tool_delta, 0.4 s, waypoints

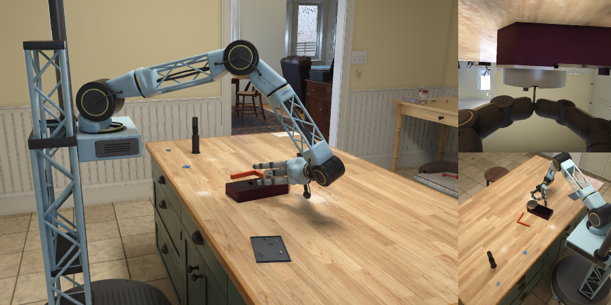R 206 504 1573, -43 27 86, -89 0 -45, 0, tips 0 -13 158, 30 112 167, 0 10 160, -30 113 166. Camera 1362, 0 26 96, 100 0 0

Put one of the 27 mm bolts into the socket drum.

R500500500500500500504t500497500i500502498m500503500r500502499
